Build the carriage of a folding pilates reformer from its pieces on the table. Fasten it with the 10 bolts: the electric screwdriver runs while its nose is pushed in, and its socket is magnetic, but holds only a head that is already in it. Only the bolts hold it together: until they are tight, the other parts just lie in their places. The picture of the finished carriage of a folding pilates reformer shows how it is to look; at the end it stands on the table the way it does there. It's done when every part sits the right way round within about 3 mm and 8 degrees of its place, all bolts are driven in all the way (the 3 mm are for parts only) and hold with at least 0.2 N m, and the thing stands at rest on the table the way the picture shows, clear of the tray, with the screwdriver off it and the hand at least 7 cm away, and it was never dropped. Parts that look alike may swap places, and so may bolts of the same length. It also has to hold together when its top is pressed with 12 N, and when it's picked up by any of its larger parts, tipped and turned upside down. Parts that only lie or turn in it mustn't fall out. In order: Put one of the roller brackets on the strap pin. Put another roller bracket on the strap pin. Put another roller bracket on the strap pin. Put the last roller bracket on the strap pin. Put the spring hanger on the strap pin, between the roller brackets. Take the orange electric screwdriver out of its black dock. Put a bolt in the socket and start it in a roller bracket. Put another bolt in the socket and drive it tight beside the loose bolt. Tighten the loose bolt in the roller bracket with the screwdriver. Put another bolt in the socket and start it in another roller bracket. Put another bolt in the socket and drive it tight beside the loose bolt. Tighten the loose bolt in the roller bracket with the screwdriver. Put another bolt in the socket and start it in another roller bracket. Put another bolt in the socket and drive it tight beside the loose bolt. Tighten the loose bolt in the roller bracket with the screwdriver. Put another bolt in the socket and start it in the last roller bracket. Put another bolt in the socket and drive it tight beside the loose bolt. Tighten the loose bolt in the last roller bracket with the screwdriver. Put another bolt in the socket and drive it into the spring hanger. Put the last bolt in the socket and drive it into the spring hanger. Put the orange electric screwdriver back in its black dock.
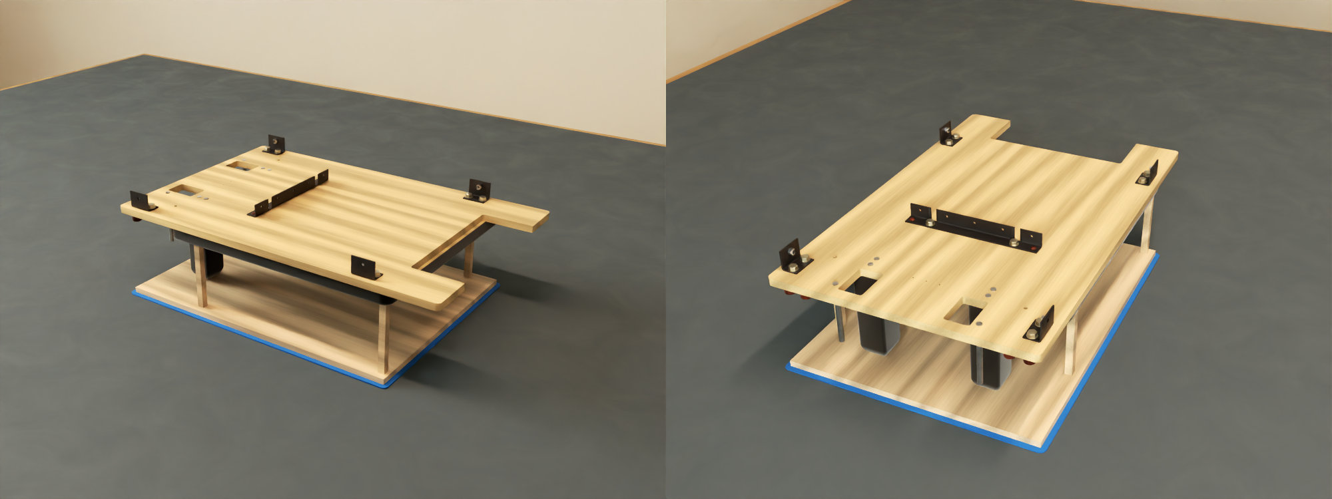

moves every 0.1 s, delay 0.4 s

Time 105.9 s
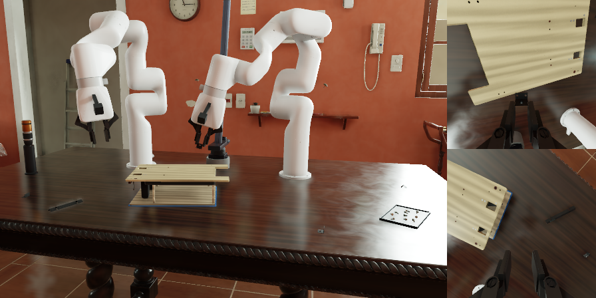C511 R395555540507600497414505450032e404460642 L482560564482598504402482511019e576460615

R447522495508476517500 L503519502
R447521497509477516500 L500512500
R448519496510478516500 L500506500
R450517497510480514500
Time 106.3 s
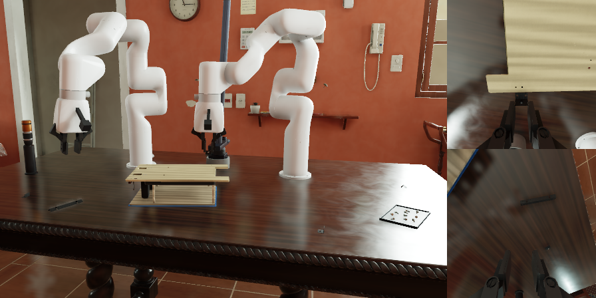C511 R372563539483599503437492423032e407460632 L487568568500600501400500500019e571460613

R458519498509482512500e507511470
R465520499507487510500
R480525499505492506500
R491526499502496503500
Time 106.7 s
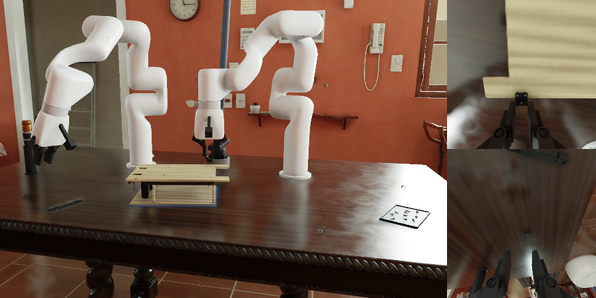C511 R350572538461592509467495406032e409464618 L486571568500600501400500499019e569460611

R497522498
R500516498
R501508499
hold
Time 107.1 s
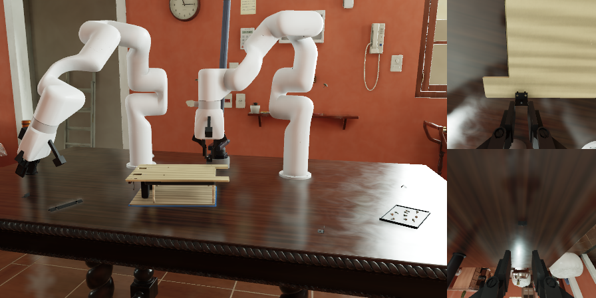C511 R340581538452587510479500402032e411469608 L487571568500600501400500499019e569460611

R501500500
hold
hold
hold
